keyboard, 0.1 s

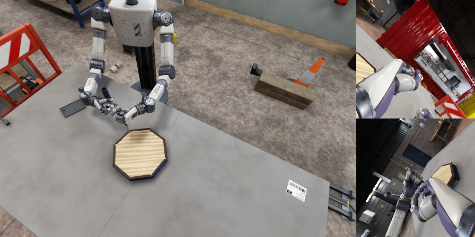R -329 865 648, 97 -19 15, 15 0 -99, 0, tips 18 39 106, 19 52 108, 7 45 62, -10 43 56, -22 42 51. L -322 823 543, -100 -6 1, 0 15 99, 0, tips 36 -63 102, 20 -36 71, 5 -34 71, -9 -30 67, -21 -28 66. Base. Camera 1048, 4 84 54, 100 -5 0

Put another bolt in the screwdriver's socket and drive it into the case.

-
